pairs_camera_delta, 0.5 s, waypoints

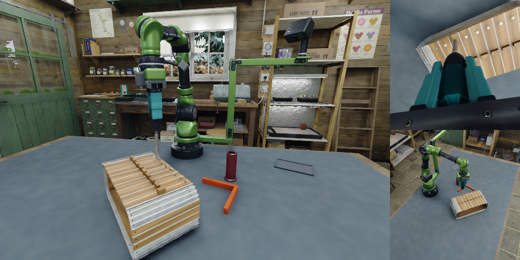R -115 -48 525, 1 96 26, 40 24 -89, 31. Camera 366, 0 -97 -26

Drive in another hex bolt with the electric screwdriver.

position x=+0 y=+6 z=+2 grip=-30
